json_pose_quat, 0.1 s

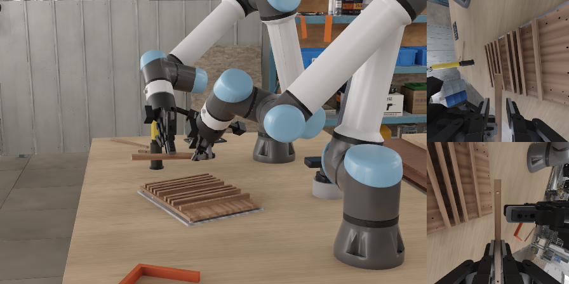R 462 73 175, -10 68 -72, -23 69 68, 9. L 397 103 176, 22 -70 -67, -10 67 -73, 28. Camera 570 1569 539, -14 -96 -23, -99 15 0
{"right": {"position": [0.462, 0.073, 0.175], "rotation": [0.002, 0.125, -0.920, -0.371], "gripper": 0.009}, "left": {"position": [0.397, 0.103, 0.176], "rotation": [0.082, -0.092, 0.910, -0.395], "gripper": 0.028}}

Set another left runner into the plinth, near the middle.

{"right": {"position": [0.462, 0.073, 0.176], "gripper": 0.000}, "left": {"position": [0.393, 0.126, 0.194], "rotation": [0.077, -0.104, 0.910, -0.394]}}
